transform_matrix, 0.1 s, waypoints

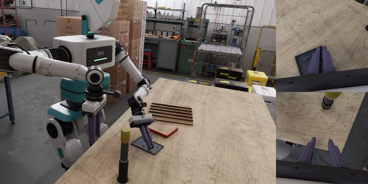R 420 -331 177, 0 0 -100, 34 -94 0, 38. L 531 -46 32, 68 -36 -64, -38 -92 11, 6. Base. Camera 982 -924 678, -50 80 -35, 83 55 7
right matrix: 0.939 0.343 -0.004 0.420 0.343 -0.939 -0.003 -0.331 -0.005 0.002 -1.000 0.177; gripper: 0.038
left matrix: 0.624 -0.377 0.684 0.531 -0.165 -0.920 -0.357 -0.046 0.764 0.109 -0.636 0.032; gripper: 0.006
base: 0.000 0.000 0.000

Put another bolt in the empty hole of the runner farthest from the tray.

right matrix: 0.935 0.354 -0.005 0.419 0.354 -0.935 -0.004 -0.331 -0.006 0.002 -1.000 0.178
left matrix: 0.624 -0.377 0.684 0.531 -0.165 -0.920 -0.357 -0.046 0.764 0.110 -0.636 0.024; gripper: 0.008
